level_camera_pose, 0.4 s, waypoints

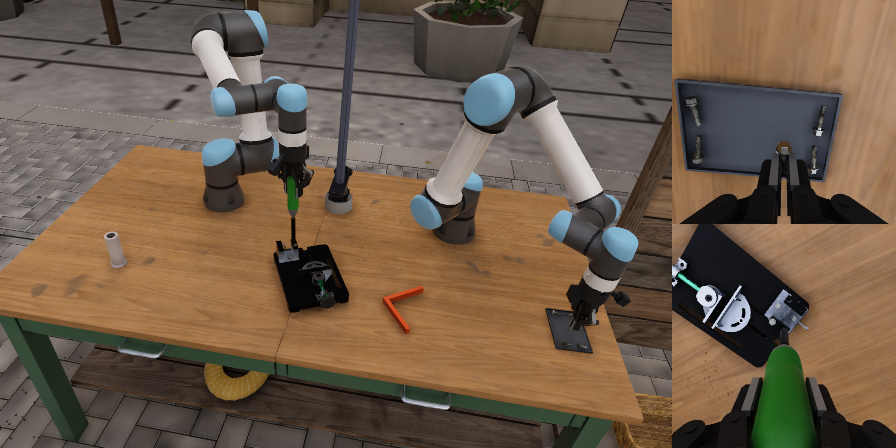R -97 778 1216, -1 100 -1, -81 0 58, 33. L 678 983 914, -4 100 2, -5 2 -100, 4. Camera 1048, 2 60 80, 100 -3 0
R476694554499600499419500558033 L669746478496600502495502400004

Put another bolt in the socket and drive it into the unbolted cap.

R486685550506600496419507558024 L654744482484598512543518411000
